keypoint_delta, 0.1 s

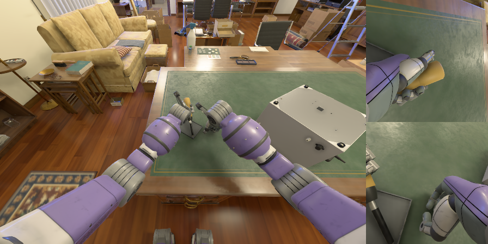R 124 522 356, -32 94 -7, 69 28 67, 2, tips 18 35 106, 18 59 108, 6 43 74, -10 40 66. L 67 473 504, 74 19 65, 51 -78 -35, 0, tips 66 -95 79, 21 -32 77, 5 -27 63, -11 -27 54. Base. Head 0 51. Camera 534, 0 78 63, 100 0 0

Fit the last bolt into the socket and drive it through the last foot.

R500500500t500501500i500500500m500500500r500500499 L498503501506488495508489496t498500501i500500495m500498499r500498497 B500500500
